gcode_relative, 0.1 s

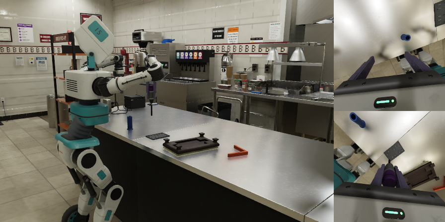R 403 -212 291, 0 0 -100, 64 -77 0, 33. L 401 210 291, -1 0 -100, -26 -97 0, 114. Base. Camera -745 -1749 588, 63 75 -20, 77 -64 0

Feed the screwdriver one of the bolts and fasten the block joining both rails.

T1 G91 G1 X0.0 Y0.0 Z0.0 A0.0 B0.0 C0.0 S0.3
T2 G91 G1 X0.0 Y0.0 Z0.0 A-0.1 B-0.2 C0.0 S113.7
M100 (base) -6.0 0.0 0.0
